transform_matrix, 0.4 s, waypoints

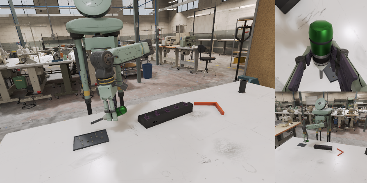R 738 -73 103, 3 7 -100, 86 -50 -1, 37. Base. Camera 1355 -198 429, -87 35 -34, 39 92 -6
matrix: 0.504 0.863 0.028 0.738 0.860 -0.505 0.071 -0.073 0.075 -0.012 -0.997 0.103; gripper: 0.037
base: 0.000 0.000 0.000

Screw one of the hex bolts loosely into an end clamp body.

matrix: 0.054 0.999 -0.001 0.726 0.993 -0.054 0.103 -0.085 0.103 -0.007 -0.995 0.077; gripper: 0.020
